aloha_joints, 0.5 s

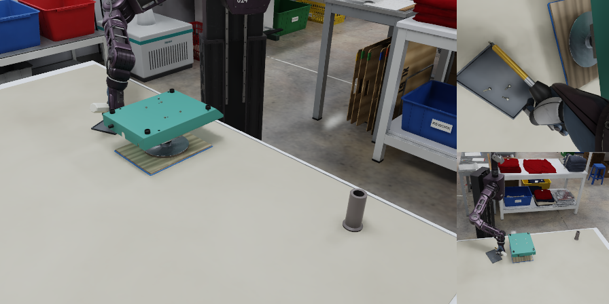R joints -15 68 -4 92 45 -70 -41, 297 -545 57, -33 -72 -61, 54 39 -75, 0, tips 29 53 86, 17 31 58, 5 30 58, -7 26 54, -18 25 53. Torso joints 709. Base. Camera 1664 -489 705, -83 22 -51, 25 97 1
[-0.267, 1.184, -0.071, 1.601, 0.786, -1.226, -0.721, 0.00, 0.029, 0.053, 0.086, 0.017, 0.031, 0.058, 0.005, 0.030, 0.058, -0.007, 0.026, 0.054, -0.018, 0.025, 0.053, 0.709, 0.000, 0.000, 0.000]

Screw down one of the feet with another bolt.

[-0.726, 1.193, 0.528, 1.816, 1.323, -1.103, -1.223, 0.00, 0.029, 0.056, 0.085, 0.017, 0.038, 0.048, 0.004, 0.040, 0.048, -0.009, 0.037, 0.043, -0.019, 0.035, 0.038, 0.709, 0.000, 0.000, 0.000]
